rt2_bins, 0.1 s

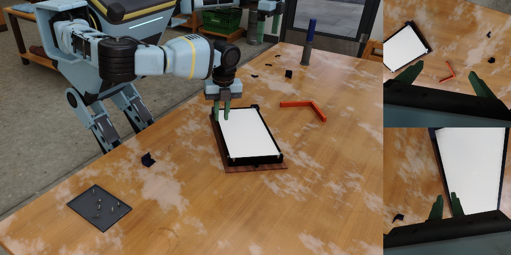R 540 -68 95, 0 0 -100, 74 68 0, 20. L 525 250 277, 0 -1 -100, 0 100 -1, 110. Base. Camera 1005 -856 645, -50 67 -55, 80 59 0

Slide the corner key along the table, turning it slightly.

0 128 128 127 128 128 128 209 128 128 128 128 128 128 0 128 128 128
